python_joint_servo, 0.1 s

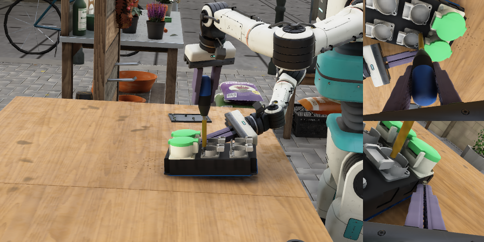R joints 28 17 -89 91 -49 -53 -110, 467 77 801, 85 43 -30, 52 -76 38, 3. L joints 71 52 -71 110 87 -78 -6, 458 150 964, 10 -34 -93, 88 47 -8, 36. Torso joints 409. Base. Camera 337 1789 1363, 10 -96 -27, -99 -12 6
right.servo_j([0.490, 0.305, -1.547, 1.596, -0.847, -0.917, -1.922])
right.gripper.move(0.003)
left.servo_j([1.235, 0.901, -1.240, 1.916, 1.513, -1.358, -0.107])
left.gripper.move(0.036)
torso.move(0.409)
base.move(0.000, 0.000, 0.000)

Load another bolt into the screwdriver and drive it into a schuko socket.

right.servo_j([0.488, 0.308, -1.551, 1.600, -0.872, -0.897, -1.900])
right.gripper.move(0.000)
left.servo_j([1.214, 0.921, -1.229, 1.932, 1.519, -1.313, -0.117])
left.gripper.move(0.000)
